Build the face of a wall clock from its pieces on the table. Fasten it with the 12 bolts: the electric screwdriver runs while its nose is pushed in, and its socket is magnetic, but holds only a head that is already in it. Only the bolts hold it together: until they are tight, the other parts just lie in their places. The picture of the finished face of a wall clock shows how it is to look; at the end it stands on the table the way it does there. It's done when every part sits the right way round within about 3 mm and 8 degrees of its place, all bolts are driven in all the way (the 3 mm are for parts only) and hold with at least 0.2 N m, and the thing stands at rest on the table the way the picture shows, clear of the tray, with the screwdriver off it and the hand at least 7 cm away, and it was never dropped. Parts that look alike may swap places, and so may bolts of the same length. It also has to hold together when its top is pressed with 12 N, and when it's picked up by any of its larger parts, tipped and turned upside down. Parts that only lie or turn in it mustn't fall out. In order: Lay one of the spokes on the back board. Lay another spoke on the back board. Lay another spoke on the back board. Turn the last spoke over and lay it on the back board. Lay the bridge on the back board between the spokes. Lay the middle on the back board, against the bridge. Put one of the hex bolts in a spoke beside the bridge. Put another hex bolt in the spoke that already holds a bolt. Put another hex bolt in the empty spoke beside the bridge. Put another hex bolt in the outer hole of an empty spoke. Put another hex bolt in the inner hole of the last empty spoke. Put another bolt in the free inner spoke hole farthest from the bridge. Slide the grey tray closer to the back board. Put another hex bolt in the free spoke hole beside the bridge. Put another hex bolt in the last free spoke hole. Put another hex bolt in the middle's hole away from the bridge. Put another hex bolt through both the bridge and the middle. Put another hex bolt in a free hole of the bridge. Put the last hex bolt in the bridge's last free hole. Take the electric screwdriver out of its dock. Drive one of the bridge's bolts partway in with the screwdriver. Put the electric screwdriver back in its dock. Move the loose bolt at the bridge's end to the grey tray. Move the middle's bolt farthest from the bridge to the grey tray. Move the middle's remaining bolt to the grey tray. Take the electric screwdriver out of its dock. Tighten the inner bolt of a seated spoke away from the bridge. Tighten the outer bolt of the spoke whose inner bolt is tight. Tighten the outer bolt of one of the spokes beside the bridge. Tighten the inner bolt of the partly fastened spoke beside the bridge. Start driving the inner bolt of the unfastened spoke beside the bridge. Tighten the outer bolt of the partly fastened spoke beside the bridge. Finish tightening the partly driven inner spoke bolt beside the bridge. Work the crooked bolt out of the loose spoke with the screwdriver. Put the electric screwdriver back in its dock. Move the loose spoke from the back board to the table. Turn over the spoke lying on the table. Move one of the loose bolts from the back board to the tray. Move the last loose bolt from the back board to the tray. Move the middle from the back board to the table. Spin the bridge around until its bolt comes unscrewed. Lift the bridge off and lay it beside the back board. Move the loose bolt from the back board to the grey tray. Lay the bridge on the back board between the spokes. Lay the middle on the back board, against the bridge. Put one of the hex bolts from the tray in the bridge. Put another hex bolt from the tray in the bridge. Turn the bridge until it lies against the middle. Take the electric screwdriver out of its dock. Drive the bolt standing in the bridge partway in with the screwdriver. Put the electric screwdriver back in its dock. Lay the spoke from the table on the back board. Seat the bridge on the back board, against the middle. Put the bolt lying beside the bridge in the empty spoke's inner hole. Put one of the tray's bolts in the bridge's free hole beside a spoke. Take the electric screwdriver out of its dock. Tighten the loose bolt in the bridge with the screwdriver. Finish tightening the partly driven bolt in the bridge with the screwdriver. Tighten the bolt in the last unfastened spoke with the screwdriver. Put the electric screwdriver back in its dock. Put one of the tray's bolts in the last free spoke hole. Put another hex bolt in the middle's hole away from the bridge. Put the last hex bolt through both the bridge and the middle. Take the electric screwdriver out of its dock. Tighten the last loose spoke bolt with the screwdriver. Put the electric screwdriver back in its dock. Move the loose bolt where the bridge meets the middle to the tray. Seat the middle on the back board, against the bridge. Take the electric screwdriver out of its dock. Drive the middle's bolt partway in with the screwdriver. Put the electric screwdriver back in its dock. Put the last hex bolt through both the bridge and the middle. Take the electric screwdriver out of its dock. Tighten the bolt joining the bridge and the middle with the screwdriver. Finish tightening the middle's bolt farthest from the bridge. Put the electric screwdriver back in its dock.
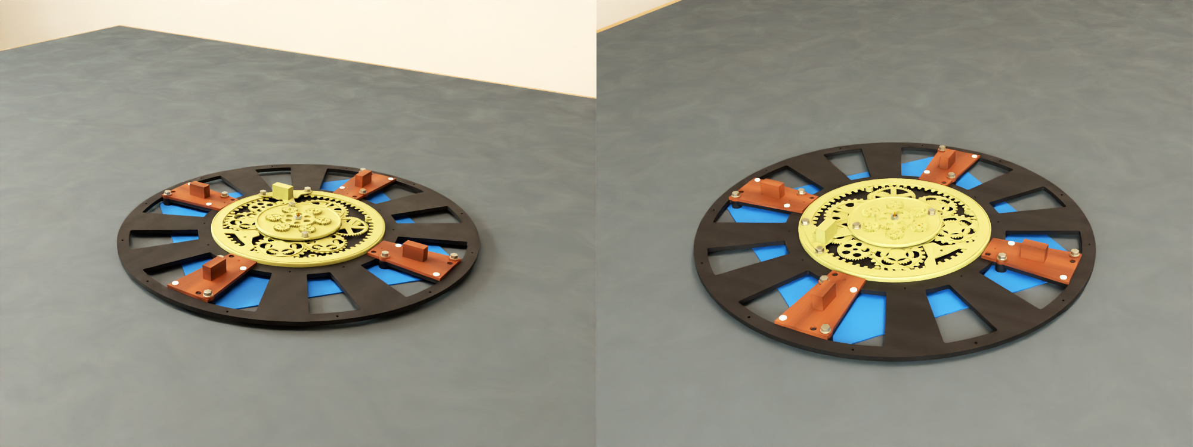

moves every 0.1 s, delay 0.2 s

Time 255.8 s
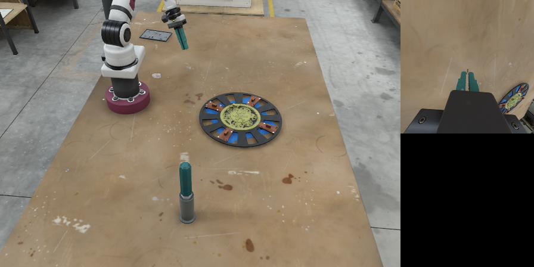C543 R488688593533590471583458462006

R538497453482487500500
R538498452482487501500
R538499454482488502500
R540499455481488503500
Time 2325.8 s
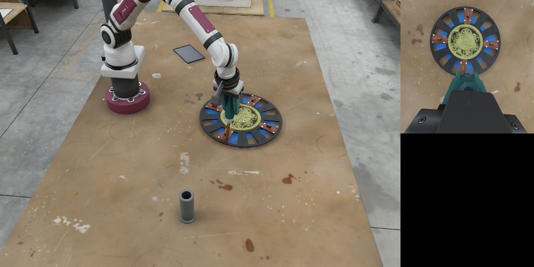C543 R529664453517594529586501448028

R516507514490500514500
R514508512491501512500
R511508510493501509500
R508505507496501506500
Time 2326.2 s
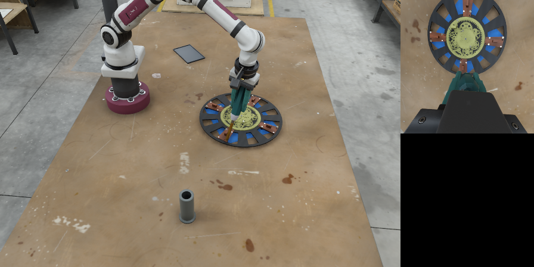C543 R535665458494599509584510447028

R505502505
R502496503503500498500
R498489500505500494500
R496485494504503493500
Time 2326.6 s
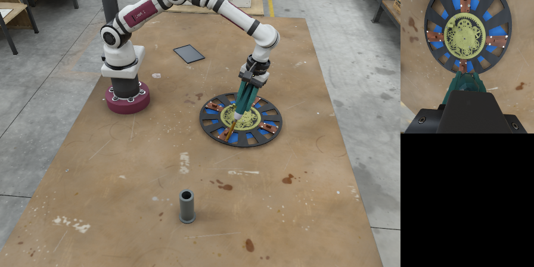C543 R539667461483599500583514445028

R494486489501508495500
R492486481498515495500
R488482471495524492500
R485478464494530490500
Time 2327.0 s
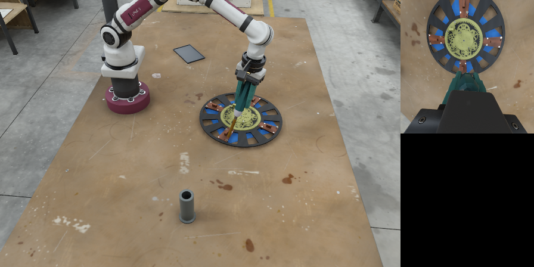C543 R538662459492600506581510442028

R482477460494533490500
R481478458494534490500
R480478457494535490500
R479478457495535491500
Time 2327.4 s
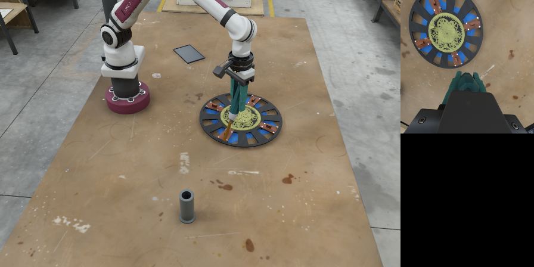C543 R532654445507600499552496415028

R479479456496535491500
R478481456497535491500
R478483456497535492500
R478485456497536492500
